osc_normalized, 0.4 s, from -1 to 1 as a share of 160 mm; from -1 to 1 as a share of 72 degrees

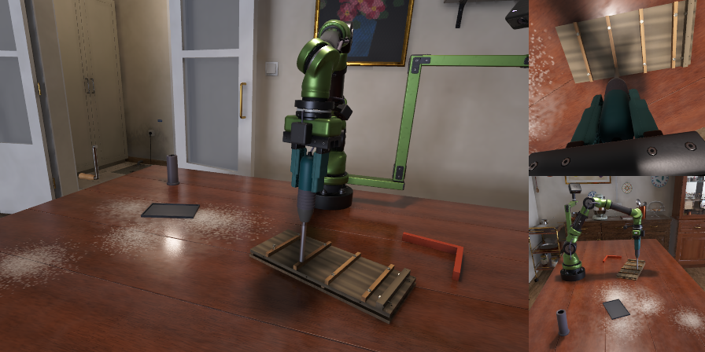R 452 15 194, 3 -1 -100, 36 93 0, 34. Camera 1030 119 371, -91 -30 -27, -32 95 3

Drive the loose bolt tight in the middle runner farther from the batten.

[0.000, 0.000, 0.000, 0.000, 0.000, 0.000, 0.49]
